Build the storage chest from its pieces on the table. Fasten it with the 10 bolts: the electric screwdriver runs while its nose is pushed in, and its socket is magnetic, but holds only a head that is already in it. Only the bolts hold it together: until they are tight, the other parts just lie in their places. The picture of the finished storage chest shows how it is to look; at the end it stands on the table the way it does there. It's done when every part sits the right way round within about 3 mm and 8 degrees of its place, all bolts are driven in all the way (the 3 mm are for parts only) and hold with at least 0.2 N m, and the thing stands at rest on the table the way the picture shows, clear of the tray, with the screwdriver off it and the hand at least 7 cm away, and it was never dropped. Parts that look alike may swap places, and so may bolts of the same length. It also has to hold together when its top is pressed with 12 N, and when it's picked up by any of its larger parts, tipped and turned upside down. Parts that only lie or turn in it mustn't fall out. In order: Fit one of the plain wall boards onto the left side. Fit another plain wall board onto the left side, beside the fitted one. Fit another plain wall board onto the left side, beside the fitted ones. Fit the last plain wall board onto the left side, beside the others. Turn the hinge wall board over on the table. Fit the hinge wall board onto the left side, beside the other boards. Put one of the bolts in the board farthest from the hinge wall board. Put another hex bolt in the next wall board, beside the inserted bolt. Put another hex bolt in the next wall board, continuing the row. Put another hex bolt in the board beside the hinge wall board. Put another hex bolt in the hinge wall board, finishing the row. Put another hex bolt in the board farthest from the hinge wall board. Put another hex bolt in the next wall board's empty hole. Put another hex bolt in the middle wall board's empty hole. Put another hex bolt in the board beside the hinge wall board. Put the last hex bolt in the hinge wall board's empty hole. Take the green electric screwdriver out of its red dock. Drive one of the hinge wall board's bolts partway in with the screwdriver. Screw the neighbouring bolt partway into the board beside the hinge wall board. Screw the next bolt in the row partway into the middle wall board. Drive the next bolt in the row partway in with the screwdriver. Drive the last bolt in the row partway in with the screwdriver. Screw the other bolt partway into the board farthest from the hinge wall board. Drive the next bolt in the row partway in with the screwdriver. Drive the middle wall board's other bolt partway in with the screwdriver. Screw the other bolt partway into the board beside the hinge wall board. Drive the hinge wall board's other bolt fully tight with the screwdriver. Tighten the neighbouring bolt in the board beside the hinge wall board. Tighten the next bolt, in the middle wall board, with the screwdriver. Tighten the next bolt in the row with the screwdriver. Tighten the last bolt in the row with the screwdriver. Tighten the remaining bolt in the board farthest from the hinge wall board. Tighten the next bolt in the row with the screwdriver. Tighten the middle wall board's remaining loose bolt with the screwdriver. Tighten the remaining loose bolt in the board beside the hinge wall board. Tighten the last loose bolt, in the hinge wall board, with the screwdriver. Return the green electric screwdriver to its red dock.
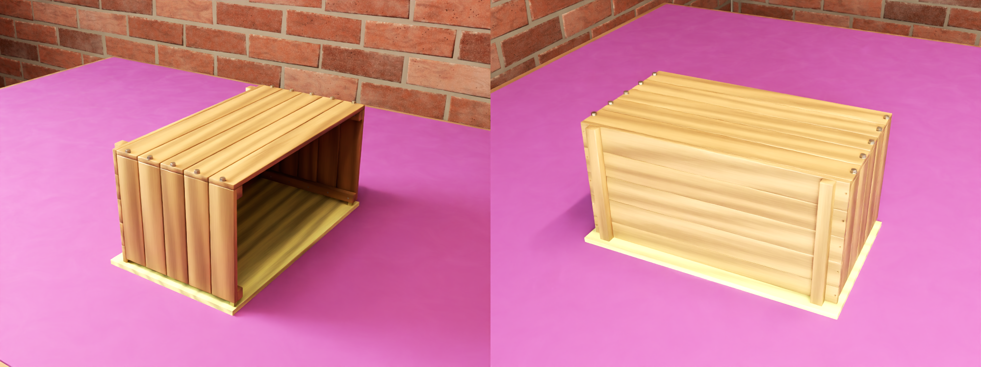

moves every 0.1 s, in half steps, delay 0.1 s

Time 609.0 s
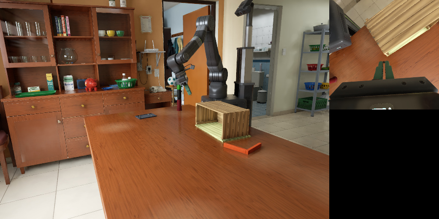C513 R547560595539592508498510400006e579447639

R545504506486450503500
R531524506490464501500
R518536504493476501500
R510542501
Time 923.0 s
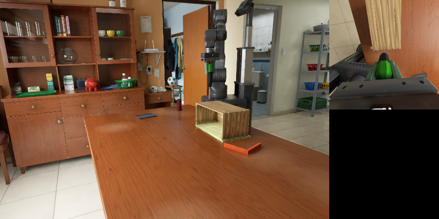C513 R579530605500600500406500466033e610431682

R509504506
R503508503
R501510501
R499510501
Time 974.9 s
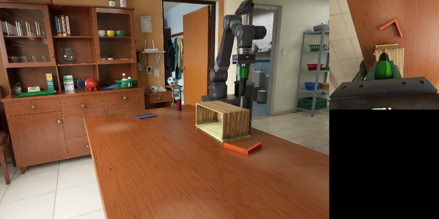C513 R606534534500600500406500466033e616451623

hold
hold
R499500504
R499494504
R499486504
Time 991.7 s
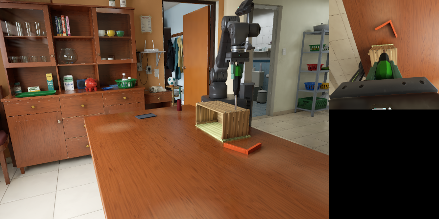C513 R595531530500600500406501466033e611453619

R470490493
R479494496
R487500499
R496506501
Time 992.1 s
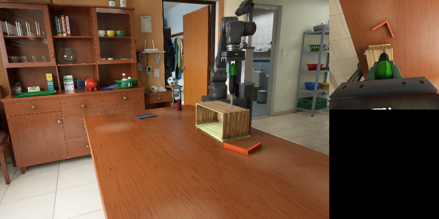C513 R590530528501600500406501466033e609455617

R500508503
R501508504
R500508503
R500508503
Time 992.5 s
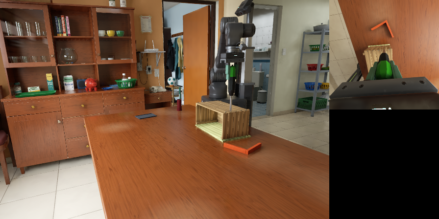C513 R590533528501600500406501466033e609455617

R499510501
R499512501
hold
hold
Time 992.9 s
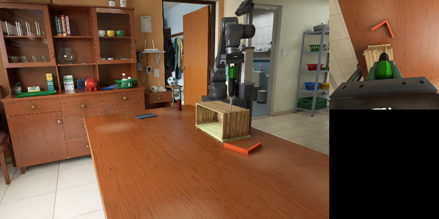C513 R590534528501600500406501466033e609455617

R500506503
R500508503
R500506503
hold
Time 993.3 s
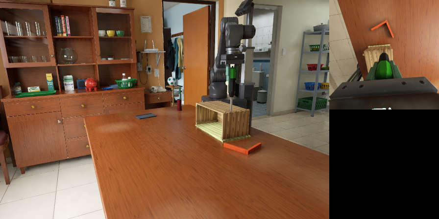C513 R590534528501600500406501466033e609455617

hold
hold
hold
hold
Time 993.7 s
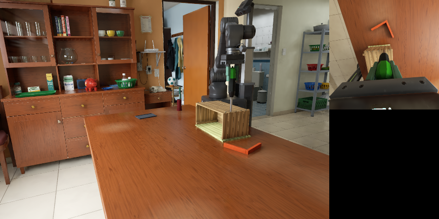C513 R590534528500600500406500466033e609455617

hold
hold
hold
hold
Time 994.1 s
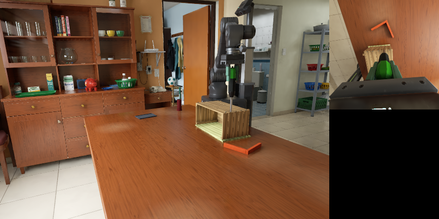C513 R590534528500600500406500466033e609455617

hold
hold
hold
hold
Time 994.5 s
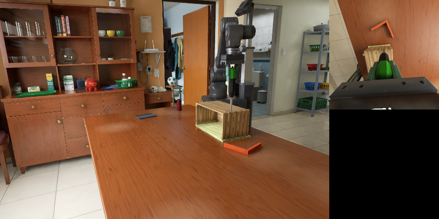C513 R590534528500600500406500466033e609455617

R500506503
hold
hold
hold
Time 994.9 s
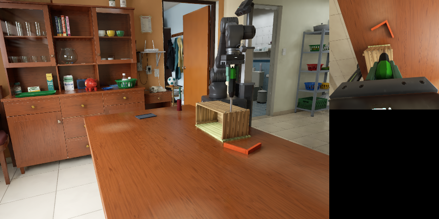C513 R590534528500600500406500466033e609455617

hold
hold
hold
hold
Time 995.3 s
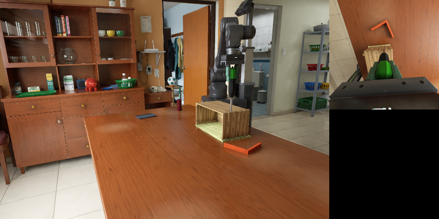C513 R590534528500600500406500466033e609455617

hold
hold
hold
R499502504
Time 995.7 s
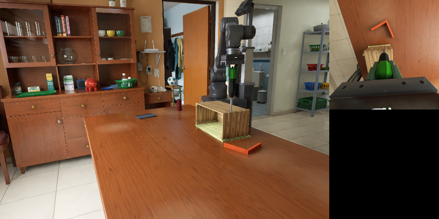C513 R590534528500600500406500466033e609455617

R499498504
R500492503
R500486503
R500482503
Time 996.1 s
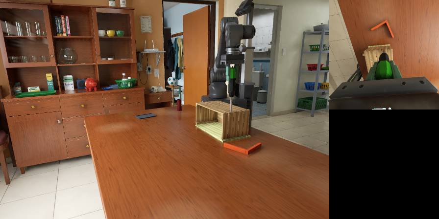C513 R590534528500600500406501466033e609455617

hold
hold
hold
hold
hold
